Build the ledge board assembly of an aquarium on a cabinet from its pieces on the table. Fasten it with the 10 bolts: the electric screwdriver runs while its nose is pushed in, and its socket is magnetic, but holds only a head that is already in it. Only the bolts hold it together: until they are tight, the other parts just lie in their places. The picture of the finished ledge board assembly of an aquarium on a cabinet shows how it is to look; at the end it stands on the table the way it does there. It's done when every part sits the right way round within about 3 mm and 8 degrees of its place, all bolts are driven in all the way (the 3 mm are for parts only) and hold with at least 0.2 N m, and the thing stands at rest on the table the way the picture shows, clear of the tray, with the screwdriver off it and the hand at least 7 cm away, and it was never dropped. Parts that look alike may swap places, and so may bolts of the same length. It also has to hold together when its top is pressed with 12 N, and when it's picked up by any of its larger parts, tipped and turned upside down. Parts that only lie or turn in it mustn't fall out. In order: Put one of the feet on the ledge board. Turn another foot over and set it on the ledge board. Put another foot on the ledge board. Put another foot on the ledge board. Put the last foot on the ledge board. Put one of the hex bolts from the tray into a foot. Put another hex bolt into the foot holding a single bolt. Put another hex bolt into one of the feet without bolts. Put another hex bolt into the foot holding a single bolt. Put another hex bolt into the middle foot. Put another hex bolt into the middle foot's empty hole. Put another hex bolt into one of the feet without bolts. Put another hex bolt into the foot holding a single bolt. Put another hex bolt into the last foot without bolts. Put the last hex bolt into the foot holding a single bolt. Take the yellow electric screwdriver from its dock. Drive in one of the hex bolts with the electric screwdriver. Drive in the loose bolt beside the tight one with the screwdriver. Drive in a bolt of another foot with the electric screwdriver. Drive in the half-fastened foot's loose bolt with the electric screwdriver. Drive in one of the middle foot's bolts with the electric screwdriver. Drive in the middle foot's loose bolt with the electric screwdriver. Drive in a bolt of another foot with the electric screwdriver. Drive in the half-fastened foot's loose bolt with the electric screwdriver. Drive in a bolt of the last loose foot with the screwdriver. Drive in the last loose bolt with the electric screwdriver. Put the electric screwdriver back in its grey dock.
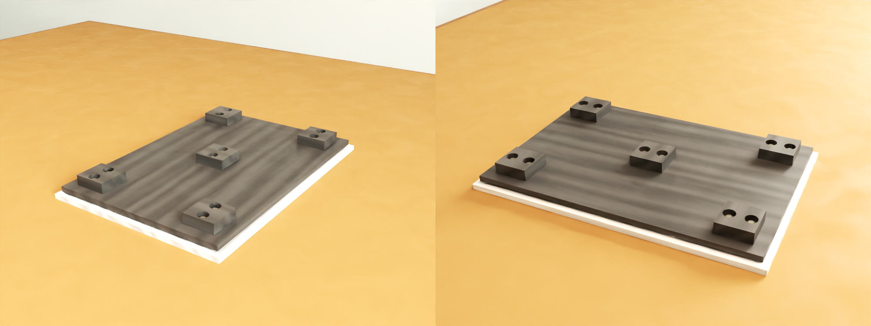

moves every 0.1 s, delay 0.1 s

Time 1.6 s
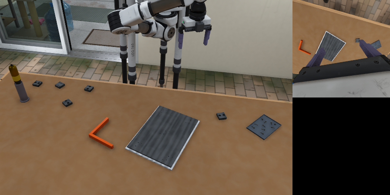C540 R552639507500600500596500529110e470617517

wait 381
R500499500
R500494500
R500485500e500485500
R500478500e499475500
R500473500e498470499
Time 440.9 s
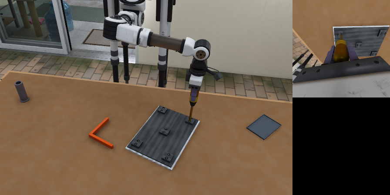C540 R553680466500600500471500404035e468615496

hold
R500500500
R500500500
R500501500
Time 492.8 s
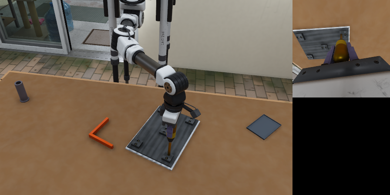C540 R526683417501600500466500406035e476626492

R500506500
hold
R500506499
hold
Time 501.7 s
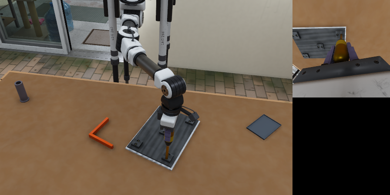C540 R523683412500600500471500404035e481627492

R500506500
hold
hold
R500506499
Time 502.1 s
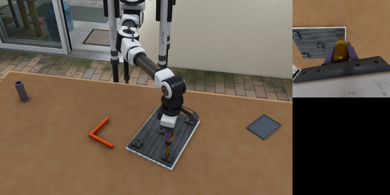C540 R523684412500600500471500404035e481627492

hold
hold
R500506500
hold
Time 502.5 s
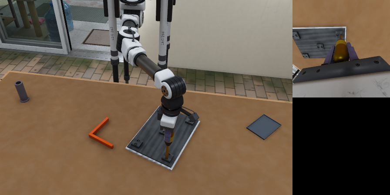C540 R523684412500600500471500404035e481628492

hold
hold
hold
hold
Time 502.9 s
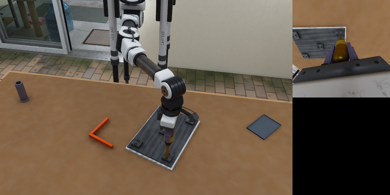C540 R523684412500600500471500404035e481628492

hold
hold
hold
R501505500500499500500
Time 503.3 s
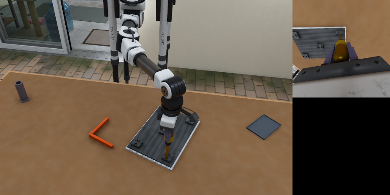C540 R523684412500600500471500404035e481628492

R501502500500497500500
R500498500500496500500
R500495500
R500495500
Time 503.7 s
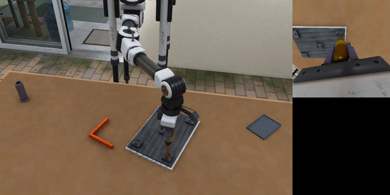C540 R523683412500600500474500403035e481627492

hold
hold
hold
hold
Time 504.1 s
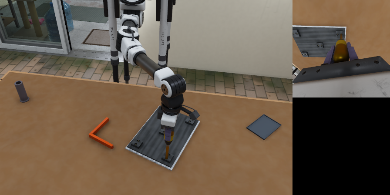C540 R523682412500600500475500403035e481627492

R500499500
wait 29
R500498500
R500496500
R499493500
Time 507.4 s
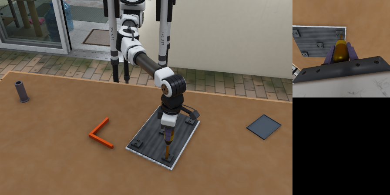C540 R523682412500600500475500403035e481627492

R497490502
R490490506
R479491513500501500500
R467492519500503500500
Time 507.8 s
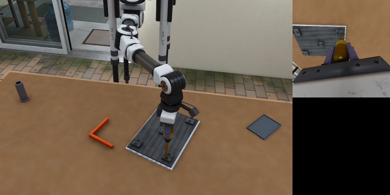C540 R522679413500600500475500403035e478625492

R459493523501504500500
R455495525501503500500
R455496525501503500500
R460499523500503499500
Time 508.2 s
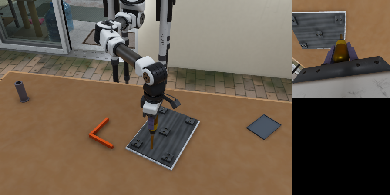C540 R506676422500600500470500404035e455620497

R468504519500503499500
R479507513501502500500
R490509506
R497507502
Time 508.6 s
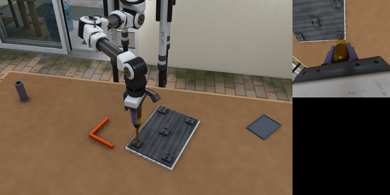C540 R492678429501600500467500406035e440619504

hold
hold
R500499500
hold
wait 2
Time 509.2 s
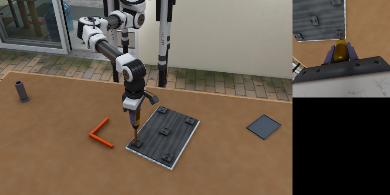C540 R491680430500600500467500406035e439620504

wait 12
R500499500
R500501500
R500502499
hold
R499501500
R499502501
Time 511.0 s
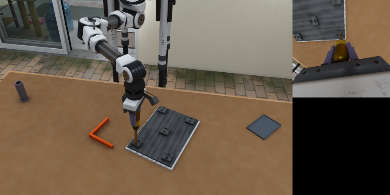C540 R491681429500600500467500406035e439620504

R499503501
R500505500
R500506500
R500507500
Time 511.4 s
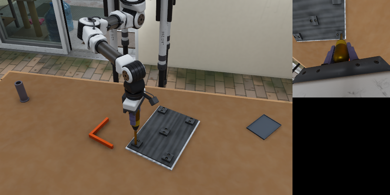C540 R491681430500600500467501406035e439621504

R500508500
R500508500
R501508500
hold
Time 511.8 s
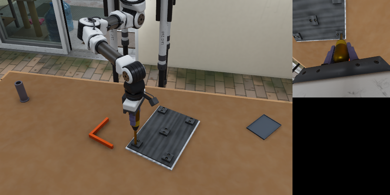C540 R491682430500600501467501406035e439621504

hold
hold
hold
hold
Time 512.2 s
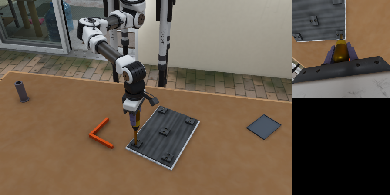C540 R491682430501600500467500406035e439621504

hold
hold
hold
R500507501501498500500
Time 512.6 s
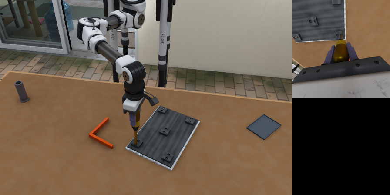C540 R491682430500600499467499406035e439621504

R502505500500495499500
R501500498
R499494499
R500494501
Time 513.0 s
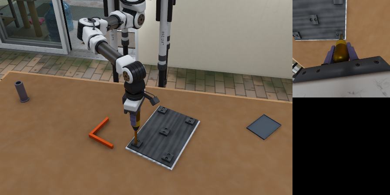C540 R491682430500600499471499404035e439621504

hold
hold
R500498500
hold
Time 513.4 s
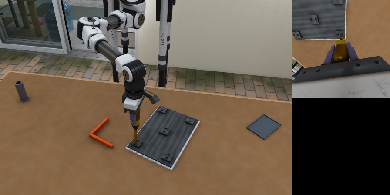C540 R491680430500600500471500404035e439620504

hold
R500499500
hold
hold
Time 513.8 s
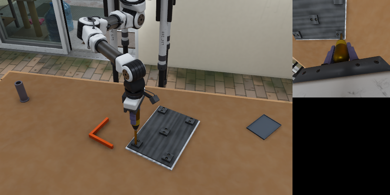C540 R491680430500600500471500404035e439620504

hold
hold
hold
hold
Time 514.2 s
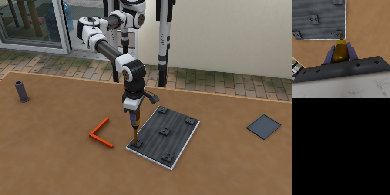C540 R491680430500600500471500404035e439620504

hold
hold
hold
hold
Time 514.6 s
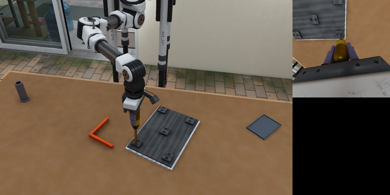C540 R491680430500600500471500404035e439620504

hold
hold
hold
hold
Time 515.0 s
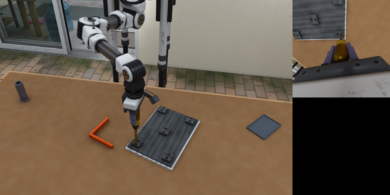C540 R491680430500600500471500404035e439620504

hold
hold
hold
hold
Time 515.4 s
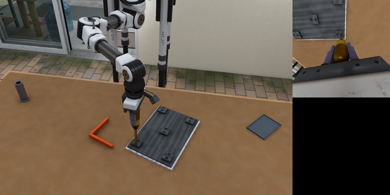C540 R491680430500600500471500404035e439620504

R500498500
R500493500
R500489500
R500488500
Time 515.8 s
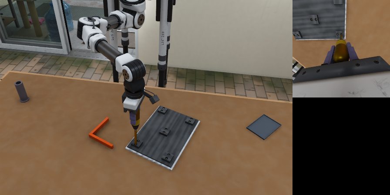C540 R491680430500600500471500404035e439620504

R501489500
R501491500
R500493500
hold
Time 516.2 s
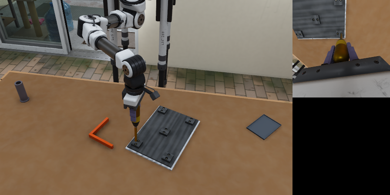C540 R491675430500600500471500404035e439618505

hold
R500499501
hold
hold
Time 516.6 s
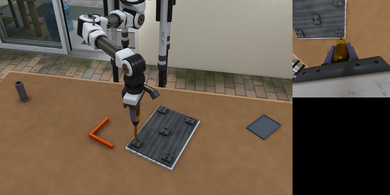C540 R491675430500600500471500404035e439617505

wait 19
R500500500
R500503500
R500507500
R500509500
R500509500
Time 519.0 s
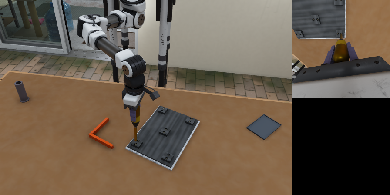C540 R491677430500600500471500404035e439618504

R500506500
R500504500
R500503500
hold
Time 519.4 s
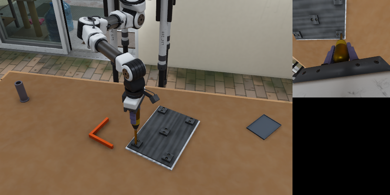C540 R491680430500600500471500404035e439620504

R499500501
R499500501
R500501500
R500501500
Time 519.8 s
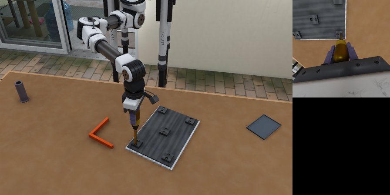C540 R491681430500600500471500404035e438620504

R500502500
hold
R500501500
hold
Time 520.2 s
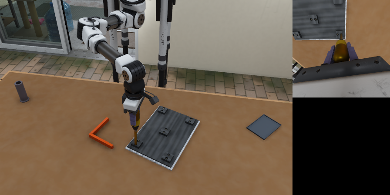C540 R491681430500600500471500404035e439621504

hold
hold
hold
hold
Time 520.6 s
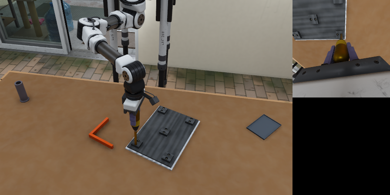C540 R491682430500600500471500404035e439621504

hold
hold
hold
hold
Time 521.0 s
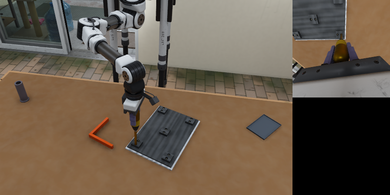C540 R491682430501600500471500404035e439621504

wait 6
R500500500
R500502500
R500504500
R500506500
R500507500
R500506500
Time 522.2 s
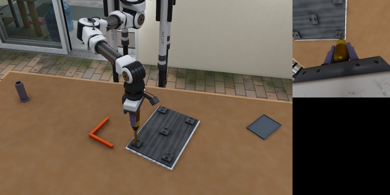C540 R491682430500600500471500404035e438621504

R500506500
hold
hold
hold
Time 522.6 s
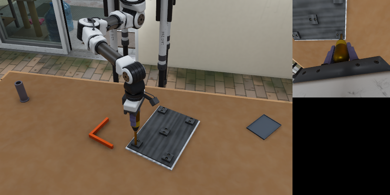C540 R491683430500600500471500404035e438621504

hold
hold
hold
hold
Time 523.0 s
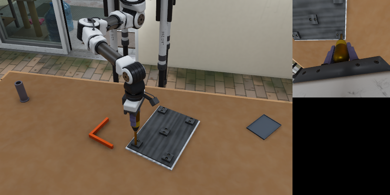C540 R491683430500600500471500404035e438622504

hold
R500505500
R500506500
hold
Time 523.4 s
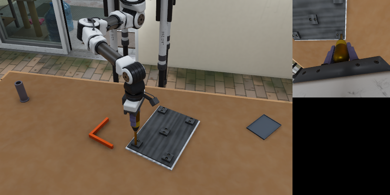C540 R491683430500600500471500404035e438622504

hold
hold
hold
hold
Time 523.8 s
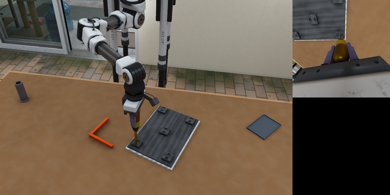C540 R491683430500600500471500404035e438622504

R500505500
hold
R500506500
hold
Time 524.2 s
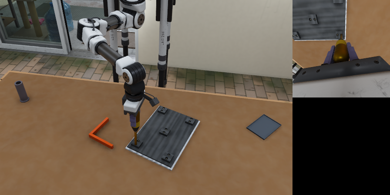C540 R491683430500600500471500404035e438622504

hold
hold
hold
hold
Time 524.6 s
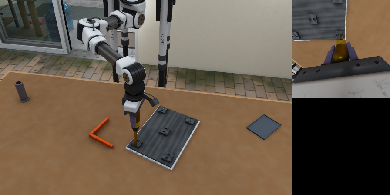C540 R491684430500600500471500404035e438622504

hold
hold
R500505500
hold
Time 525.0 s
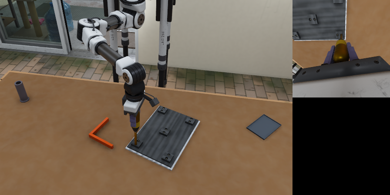C540 R491684430500600500471500404035e438622504

R500506500
hold
hold
hold
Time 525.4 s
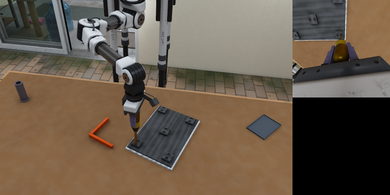C540 R491684430500600500471500404035e438622504

hold
R500504500500499500500
R500501500500496500500
R500498500500496500500
R500495500
R500495500
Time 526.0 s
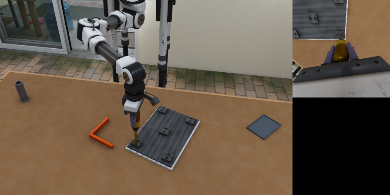C540 R491683430500600500474500403035e438622504

R500495500
hold
hold
hold
